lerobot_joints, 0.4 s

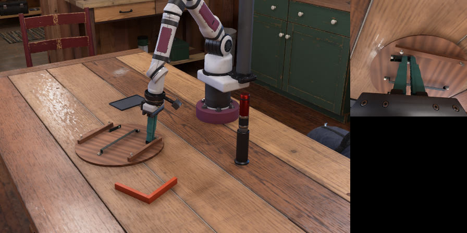R joints -20 36 120 -28 28 90, 343 86 794, 8 -13 -99, 84 54 0, 6. Camera 964 1347 1509, -45 -79 -41, -86 50 -2
{"j1.pos": -20.0, "j2.pos": 35.7, "j3.pos": 119.6, "j4.pos": -28.3, "j5.pos": 27.8, "j6.pos": 89.7, "grip.pos": 8}

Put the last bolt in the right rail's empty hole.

{"j1.pos": -16.1, "j2.pos": 36.9, "j3.pos": 118.0, "j4.pos": -15.1, "j5.pos": 28.0, "j6.pos": 73.6, "grip.pos": 0}
